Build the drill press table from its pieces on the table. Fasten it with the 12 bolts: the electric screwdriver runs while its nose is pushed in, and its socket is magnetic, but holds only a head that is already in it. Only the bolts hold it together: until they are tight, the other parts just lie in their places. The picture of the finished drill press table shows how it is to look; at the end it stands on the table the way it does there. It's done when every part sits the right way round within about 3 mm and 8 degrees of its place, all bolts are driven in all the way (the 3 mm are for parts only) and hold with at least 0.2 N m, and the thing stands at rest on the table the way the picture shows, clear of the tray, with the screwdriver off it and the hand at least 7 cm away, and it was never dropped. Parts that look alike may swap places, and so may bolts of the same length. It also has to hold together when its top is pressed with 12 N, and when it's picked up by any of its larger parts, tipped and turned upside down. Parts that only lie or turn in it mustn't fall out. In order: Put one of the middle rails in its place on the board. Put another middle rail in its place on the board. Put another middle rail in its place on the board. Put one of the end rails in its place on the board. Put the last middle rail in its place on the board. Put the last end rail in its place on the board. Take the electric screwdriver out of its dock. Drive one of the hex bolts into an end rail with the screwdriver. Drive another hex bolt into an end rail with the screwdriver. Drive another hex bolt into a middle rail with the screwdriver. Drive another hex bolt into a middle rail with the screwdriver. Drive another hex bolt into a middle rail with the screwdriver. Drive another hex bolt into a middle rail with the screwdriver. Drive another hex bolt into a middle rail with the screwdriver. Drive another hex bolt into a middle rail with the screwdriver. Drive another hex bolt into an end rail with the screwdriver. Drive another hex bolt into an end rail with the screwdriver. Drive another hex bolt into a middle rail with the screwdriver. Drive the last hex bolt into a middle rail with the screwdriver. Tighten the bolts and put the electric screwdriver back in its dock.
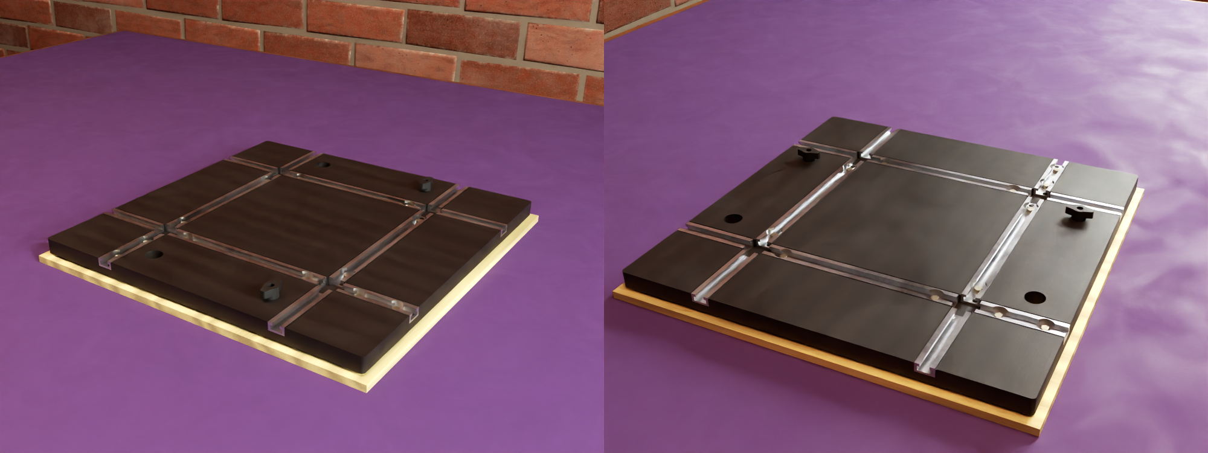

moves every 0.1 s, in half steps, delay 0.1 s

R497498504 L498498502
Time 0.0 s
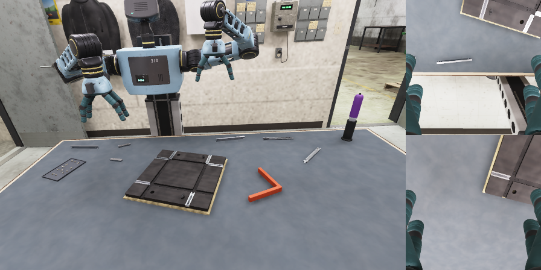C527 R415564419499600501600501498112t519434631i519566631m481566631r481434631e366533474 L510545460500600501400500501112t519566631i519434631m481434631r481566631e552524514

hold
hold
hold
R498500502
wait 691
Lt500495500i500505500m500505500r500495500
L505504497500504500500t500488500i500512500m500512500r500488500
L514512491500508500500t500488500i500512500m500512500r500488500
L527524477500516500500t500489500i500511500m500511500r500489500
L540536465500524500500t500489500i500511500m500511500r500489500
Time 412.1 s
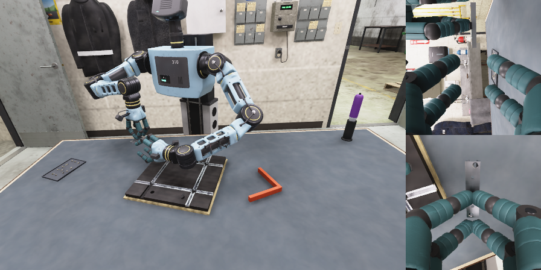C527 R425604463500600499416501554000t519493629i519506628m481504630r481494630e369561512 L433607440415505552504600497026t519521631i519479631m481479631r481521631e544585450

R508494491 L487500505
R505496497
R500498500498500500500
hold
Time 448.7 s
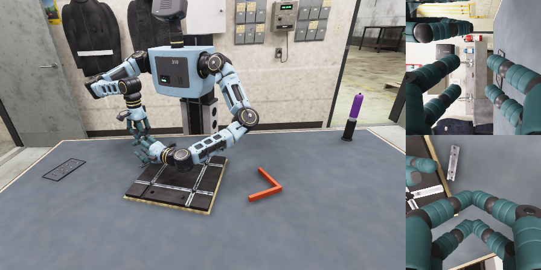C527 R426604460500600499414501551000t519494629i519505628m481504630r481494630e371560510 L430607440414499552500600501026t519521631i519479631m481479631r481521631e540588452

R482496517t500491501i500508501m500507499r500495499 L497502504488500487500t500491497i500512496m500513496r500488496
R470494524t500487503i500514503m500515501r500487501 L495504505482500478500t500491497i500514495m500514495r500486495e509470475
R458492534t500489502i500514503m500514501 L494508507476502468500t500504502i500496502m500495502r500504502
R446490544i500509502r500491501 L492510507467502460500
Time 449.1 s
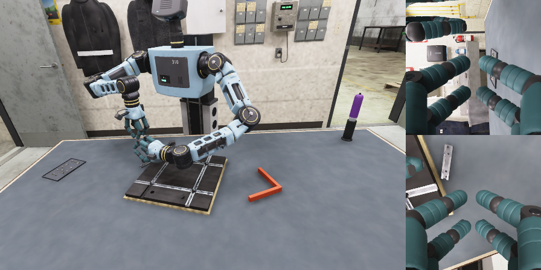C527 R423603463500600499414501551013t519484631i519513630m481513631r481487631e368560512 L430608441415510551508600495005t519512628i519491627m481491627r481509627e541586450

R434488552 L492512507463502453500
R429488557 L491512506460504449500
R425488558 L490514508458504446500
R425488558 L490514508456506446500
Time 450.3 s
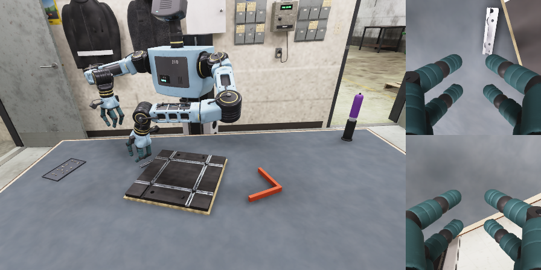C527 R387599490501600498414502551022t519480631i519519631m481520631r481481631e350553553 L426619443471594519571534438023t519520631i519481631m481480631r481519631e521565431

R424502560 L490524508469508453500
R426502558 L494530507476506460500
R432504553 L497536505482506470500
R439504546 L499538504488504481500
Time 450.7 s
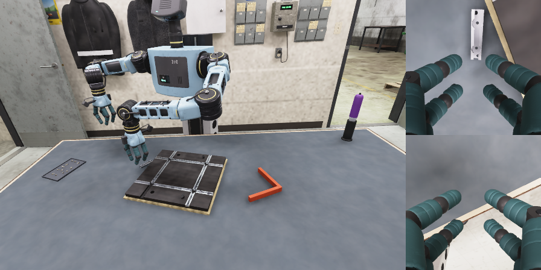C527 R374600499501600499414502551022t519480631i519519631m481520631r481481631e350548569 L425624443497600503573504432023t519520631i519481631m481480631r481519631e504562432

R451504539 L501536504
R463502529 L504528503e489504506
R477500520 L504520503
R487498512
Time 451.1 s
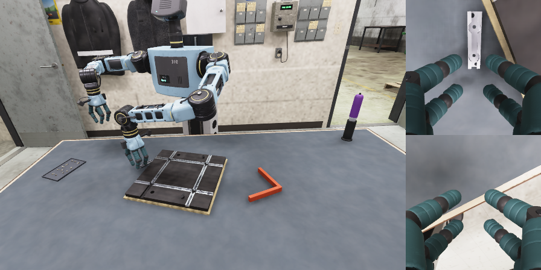C527 R365601505501600499414501551022t519480631i519519631m481520631r481481631e352544579 L425629443503600499572497431023t519520631i519481631m481480631r481519631e498563434

hold
L502500500500500500500
hold
hold
hold
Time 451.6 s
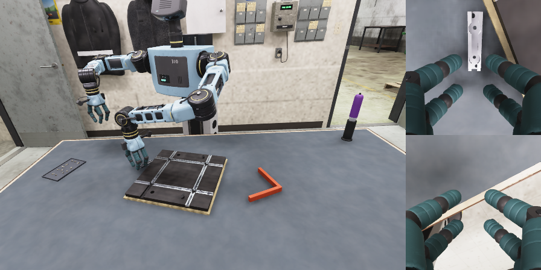C527 R364601506501600499414501551022t519480631i519519631m481520631r481481631e353543581 L425630443503600499572497431023t519520631i519481631m481480631r481519631e498563434

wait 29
L504500501502500502500
L506502501503500507500
L506506501503500507500
L504508499503500507500
L504508501
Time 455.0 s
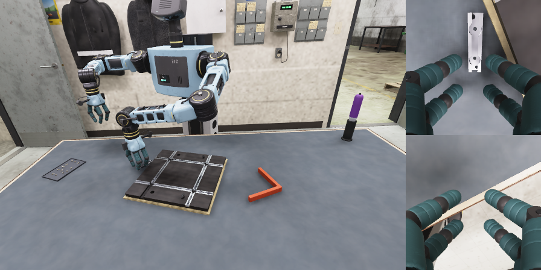C527 R364601506501600499414501551022t519480631i519519631m481520631r481481631e353543581 L426631444501600500572499431023t519520631i519481631m481480631r481519631e499563434

L502508500
L502508500
L502508498
L502508500
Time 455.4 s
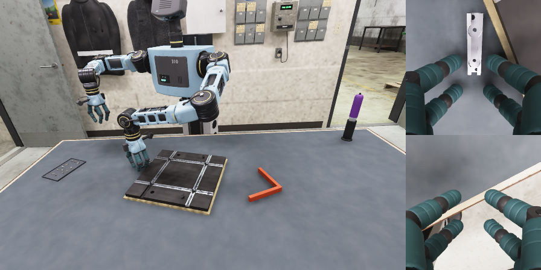C527 R364601506501600499414501551022t519480631i519519631m481520631r481481631e353543581 L426632443500600501572501431023t519520631i519481631m481480631r481519631e500564434

L502498500
hold
hold
hold
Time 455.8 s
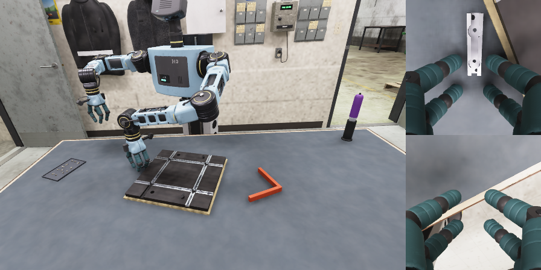C527 R364601506501600499414501551022t519480631i519519631m481520631r481481631e353543581 L426633443500600501572501431023t519520631i519481631m481480631r481519631e500564434

hold
hold
Lt500494500i500505500m500505500r500495500
Lt500496499i500505499m500505499r500495499
Lt500491497i500513496m500514496r500487496
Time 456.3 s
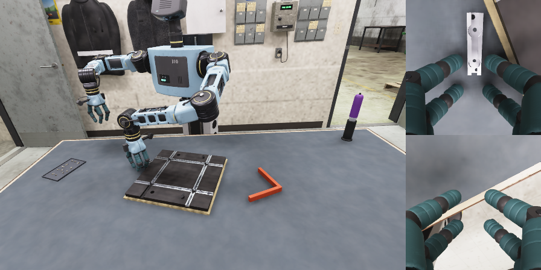C527 R364601506501600499414501551022t519480631i519519631m481520631r481481631e353543581 L426632443500600501572501431018t519517631i519483631m481482631r481517631e500564434

Lt500487494i500520491m500521491r500480491
Lt500487495i500519491m500519491r500481491
Lt500495498i500508497m500507497r500493497
Lt500496500i500507498m500506498r500494498
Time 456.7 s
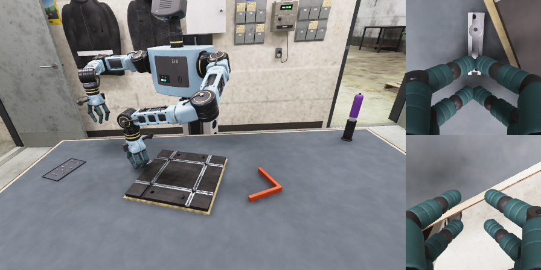C527 R364601506501600499414501551022t519480631i519519631m481520631r481481631e353543581 L425632443500600501572501431000t519508628i519494627m481494627r481506627e500564434

L502502498t500495499i500508497m500508497r500492497
L500502498t500495498i500509496m500509496r500491496
Lt500494497i500511495m500510495r500490495
L498504498t500493497i500512494m500511494r500489494
Li500513493m500512493r500488493
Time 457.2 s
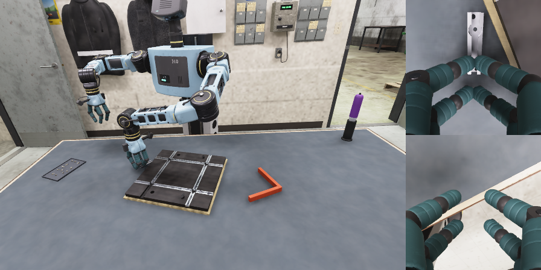C527 R364601506501600499414501551022t519480631i519519631m481520631r481481631e353543581 L425632443500600501572501431000t519508628i519494628m481494628r481506628e500564434

Lt500492496m500513493r500487493
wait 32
L496502501
L489502502
L481502504
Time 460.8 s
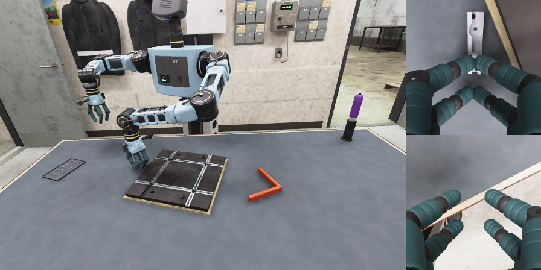C527 R364601506501600499414501551022t519480631i519519631m481520631r481481631e353543581 L425632443500600501572501431000t519508628i519494628m481495628r481506627e500564434

L476502507
L474502509
L473502511
L480502508
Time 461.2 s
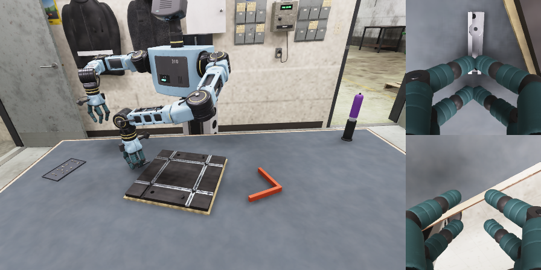C527 R364601506501600499414501551022t519480631i519519631m481520631r481481631e353543581 L421632444500600501572500431000t519508628i519494628m481495628r481506627e496564435

L486502507t500493497i500511494m500511494r500489495
Lt500499500i500502499m500502499r500498499
L495502503t500508502i500491502m500491502r500509502
Lt500511502i500486503m500486503r500513503
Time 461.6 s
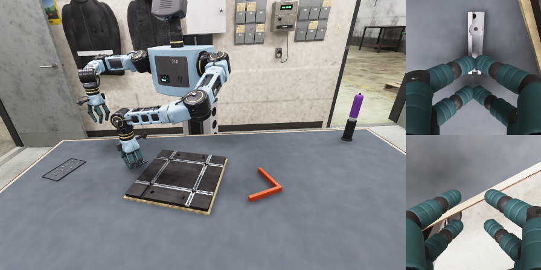C527 R364601506501600499414501551022t519480631i519519631m481520631r481481631e353543581 L419632445500600501572500431000t519509628i519495628m481494628r481506628e493564436

L500502500t499512503m500488503r500512503
Lt499510503
Lt500504501
Lt500499500
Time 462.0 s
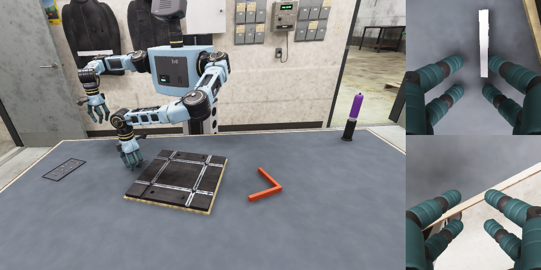C527 R364601506501600499414501551022t519480631i519519631m481520631r481481631e353543581 L418633445500600501572501431023t518521631i519482631m481482631r481518631e493565437

hold
hold
L502498500
L504496501
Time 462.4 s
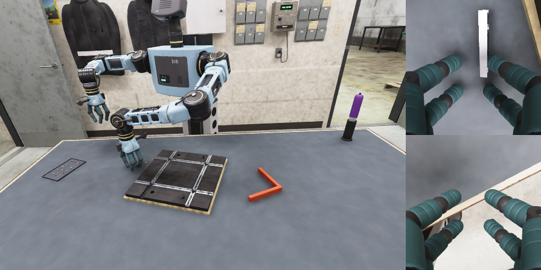C527 R364601506501600499414501551022t519480631i519519631m481520631r481481631e353543581 L418632445500600501572501431023t518520631i519481631m481481631r481519631e493565436

L505490503
L509486508
L516486513
L526490522
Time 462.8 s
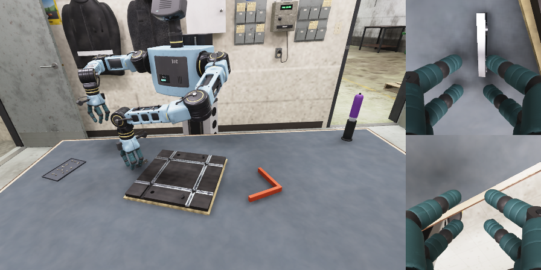C527 R364601506501600499414501551022t519480631i519519631m481520631r481481631e353543581 L419631445499600501572501431023t518520631i519481631m481481631r481519631e494564436

L531492527
L530496525498502500500
L523498519
hold
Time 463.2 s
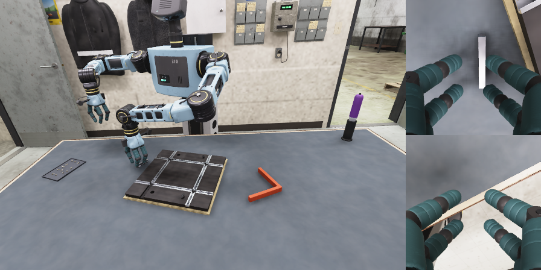C527 R364601506501600499414501551022t519480631i519519631m481520631r481481631e353543581 L423630449499600500572500430023t518520631i519481631m481481631r481519631e497564435

hold
L504498503
hold
hold
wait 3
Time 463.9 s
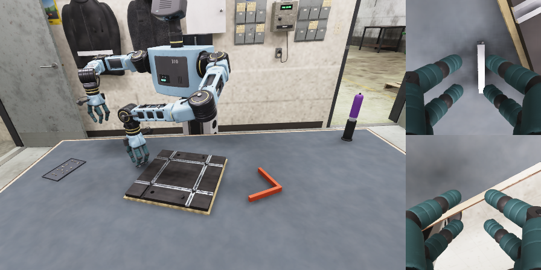C527 R364601506501600499414501551022t519480631i519519631m481520631r481481631e353543581 L424630450500600500571500430023t518520631i519481631m481481631r481519631e498564435

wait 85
L506498499502498500500
L511496498502494500500
L515498497502492500500
L515504495500492500500
L513508499500494500500
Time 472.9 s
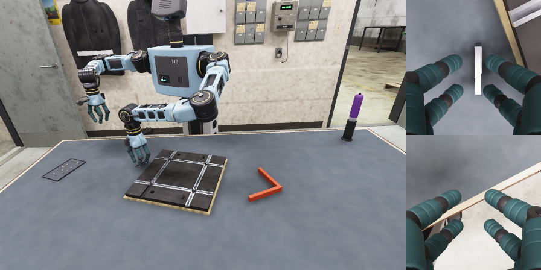C527 R364601506501600499414501551022t519480631i519519631m481520631r481481631e353543581 L426630450499600501574501432023t518520631i519481631m481481631r481519631e499565434

L506508501500496500500
L499504504
L494502507
L494500509
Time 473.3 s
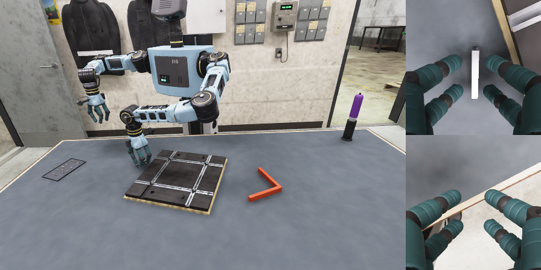C527 R364601506501600499414501551022t519480631i519519631m481520631r481481631e353543581 L426631450500600501575501434023t518520631i519481631m481481631r481519631e500565434

L494500511
L494500511
L492500511
L494498509
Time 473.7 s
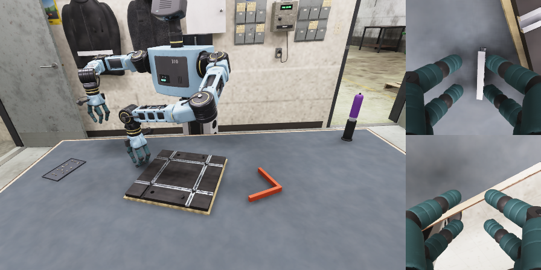C527 R364601506501600499414501551022t519480631i519519631m481520631r481481631e353543581 L425631452500600501575501434023t518520631i519481631m481481631r481519631e499566435

L497496505
L502494500
L507492495
hold
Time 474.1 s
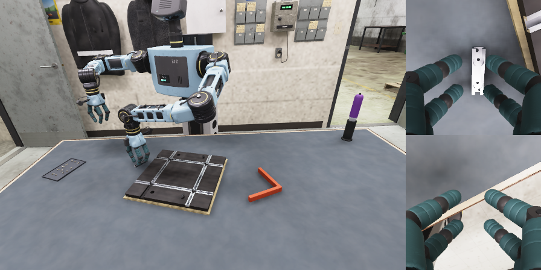C527 R364601506501600499414501551022t519480631i519519631m481520631r481481631e353543581 L424631452500600501575501434023t518520631i519481631m481481631r481519631e498566435

hold
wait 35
L502500498
L504502499
L504506499
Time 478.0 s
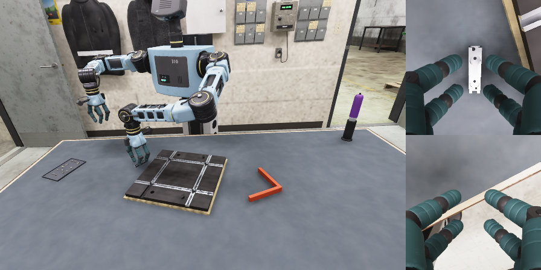C527 R364601506501600499414501551022t519480631i519519631m481520631r481481631e353543581 L424630452500600501575501434023t518520631i519481631m481481631r481519631e498565435

L504506501
L502508500
L502508500
L502508500
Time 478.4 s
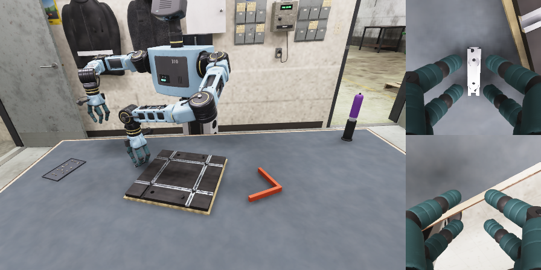C527 R364601506501600499414501551022t519480631i519519631m481520631r481481631e353543581 L425631451500600501575501434023t518520631i519481631m481481631r481519631e499566435

L502506500
L502506500
L504506499
L504508499
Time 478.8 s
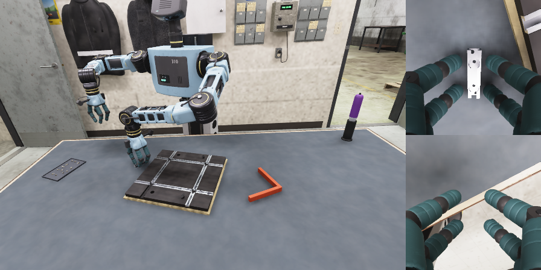C527 R364601506501600499414501551022t519480631i519519631m481520631r481481631e353543581 L425633451500600501575501434023t518520631i519481631m481481631r481519631e498566435

L502498500
L502498500
hold
hold
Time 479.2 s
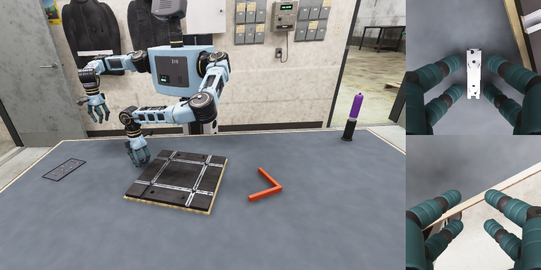C527 R364601506501600499414501551022t519480631i519519631m481520631r481481631e353543581 L425633451500600501575501434022t518520631i519481631m481481631r481519631e498566435

hold
hold
Lt500495500i500504500m500505500r500495500
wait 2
Lt500497499i500503499m500504499r500497499
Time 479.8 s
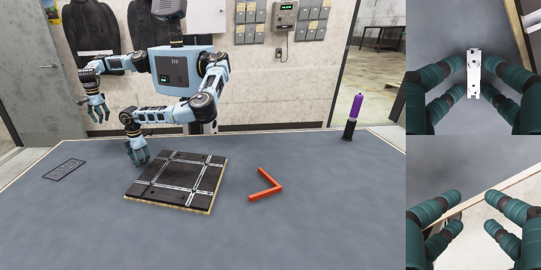C527 R364601506501600499414501551022t519480631i519519631m481520631r481481631e353543581 L425633451500600501575501434017t518516631i519483631m481484631r481516631e498566435

Lt500494498i500509497m500510497r500491497
Lt500489496i500516494m500516493r500484493
Lt500488495i500517493m500518492r500482492
Lt500495498i500506498m500509496r500491497
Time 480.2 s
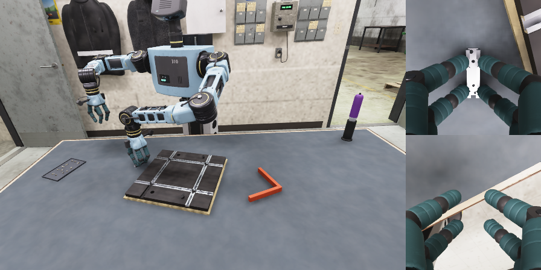C527 R364601506501600499414501551022t519480631i519519631m481520631r481481631e353543581 L425632451500600501575501434004t518511630i519490629m481490630r481510629e498566435

Lt500497499i500506498m500507497r500493497
Lt500496498i500507497m500509496r500492496
Lt500495498i500509496m500510496r500490496
Lt500494498i500510496m500511495r500489495
Li500511495m500512494r500488494
Lt500493496i500512494m500513493r500487493
Lt500492496i500513493m500515492r500486493
Lt500491496i500514493r500485492
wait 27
L504500501
L504494501
L504484499
L504472499
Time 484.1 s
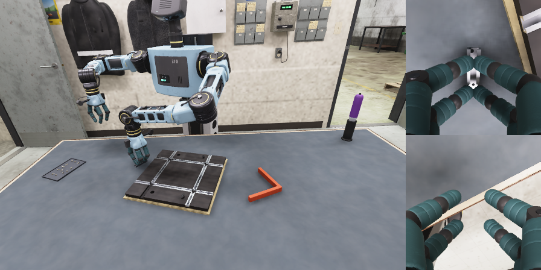C527 R364601506501600499414501551022t519480631i519519631m481520631r481481631e353543581 L425632451500600501575501434000t518507629i519493628m481493629r481507628e499566435

L508460489500496502500
L514452474502492502500
L522450454502488502500
L528452434503484505500
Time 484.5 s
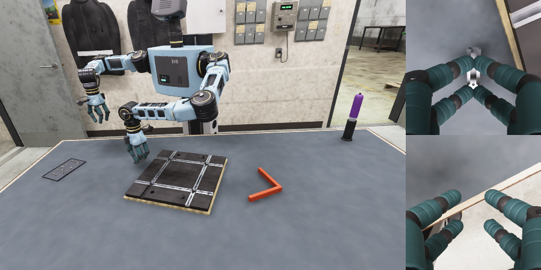C527 R364601506501600499414501551022t519480631i519519631m481520631r481481631e353543581 L426626450499600501576501435000t518507629i519493628m481493629r481507628e500564434

L537458414503478507500
L541462392503474507500
L545472381503470507500
L547480375505468507500
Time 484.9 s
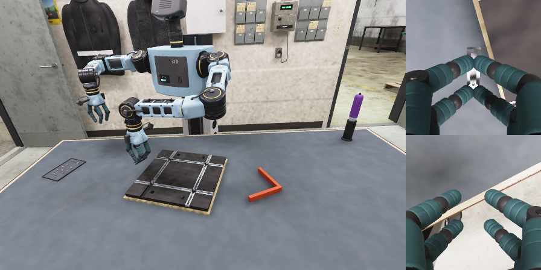C527 R364601506501600499414501551022t519480631i519519631m481520631r481481631e353543581 L430619437495600502583505444000t518507629i519493628m481493629r481507628e509561431

L549490375504468509500
L550500378504470509500
L548512389505472507500e529494498
L538524406503476507500
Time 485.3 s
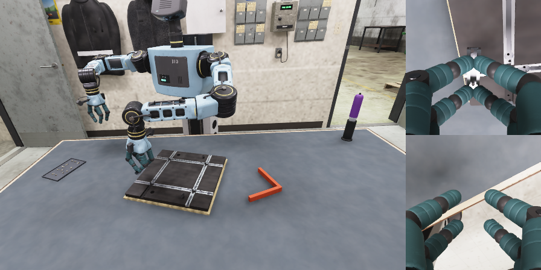C527 R364601506501600499414501551022t519480631i519519631m481520631r481481631e353543581 L437617416490599504591510460000t518507629i519493628m481493629r481507628e517559430

L529532428501480504500
L521536449499486504500
L514532470500492502500
L507528485
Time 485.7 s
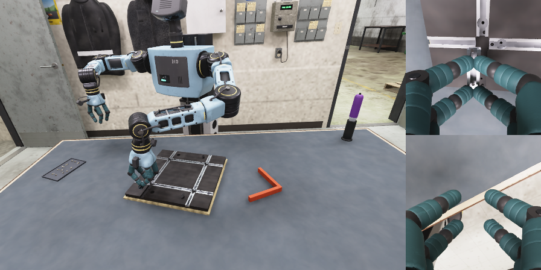C527 R364601506501600499414501551022t519480631i519519631m481520631r481481631e353543581 L442621402487599505595514472000t518507629i519493628m481493629r481507628e519559430

L503518495
hold
hold
L502500502
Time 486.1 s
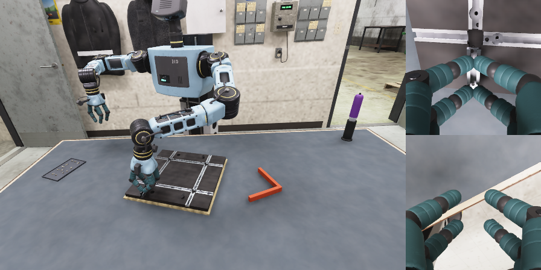C527 R364601506501600499414501551022t519480631i519519631m481520631r481481631e353543581 L443625400487599505595514473000t518507629i519493628m481493629r481507628e519561430

hold
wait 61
L502502502
L500506502
L500508502502500500500
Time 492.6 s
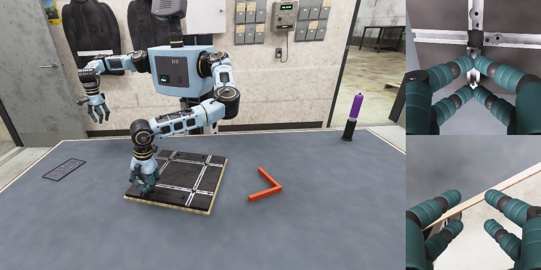C527 R364601506501600499414501551022t519480631i519519631m481520631r481481631e353543581 L443626400486599504595514473000t518507629i519493628m481493629r481507628e519561430

L500506500
L502504500
hold
L504500499
